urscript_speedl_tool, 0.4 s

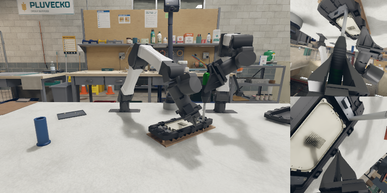R 206 257 616, 51 86 -6, 86 -51 3, 2. L 273 128 692, -82 54 18, -21 0 -98, 35. Camera 312, 0 22 98, 100 0 0

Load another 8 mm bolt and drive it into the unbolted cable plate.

speedl(in_tool([0.000, 0.000, 0.000, 0.00, 0.00, 0.00]), a=5) # right
rq_move(247) # right
speedl(in_tool([-0.004, -0.003, -0.003, 0.00, 0.00, 0.03]), a=5) # left
rq_move(171) # left
